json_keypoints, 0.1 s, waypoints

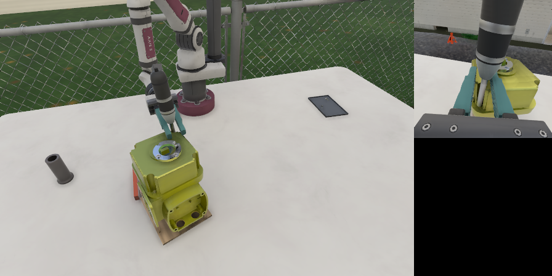R 418 -115 206, 97 17 -15, 17 -99 -1, 24. Camera 866 -125 561, -74 15 -65, 22 97 -4
{"arm": {"points": [301.6, -135.9, 224.1, 414.7, -93.8, 206.5, 422.2, -136.8, 206.0]}}

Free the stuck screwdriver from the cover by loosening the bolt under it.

{"arm": {"points": [300.4, -141.5, 224.3, 412.0, -95.9, 207.2, 420.6, -135.8, 206.1]}}
